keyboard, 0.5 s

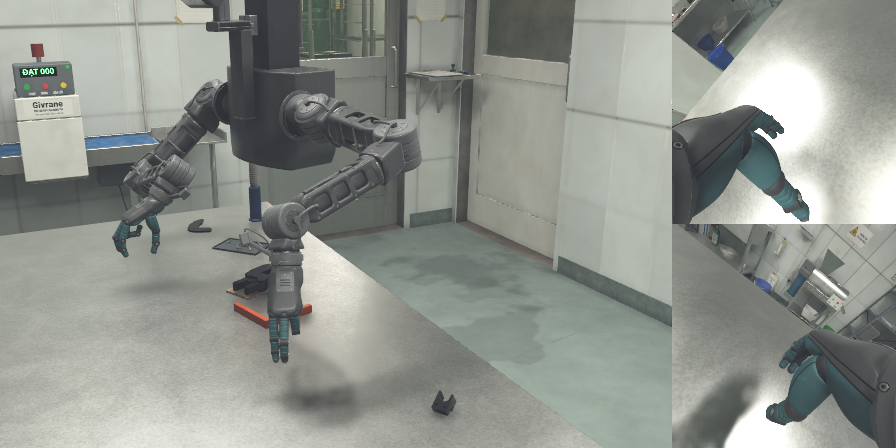R -514 608 1726, -7 100 -3, -89 -7 -44, 57, tips 15 11 125, 23 82 126, 6 83 125, -10 40 66. L -114 621 1253, -1 96 27, -4 -27 96, 96, tips 15 12 123, 23 -105 124, 7 -106 125, -10 -41 66. Base. Camera 700, 0 30 95, 100 1 0

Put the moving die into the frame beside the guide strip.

L> d105 f3 s41 k2 q14 l2
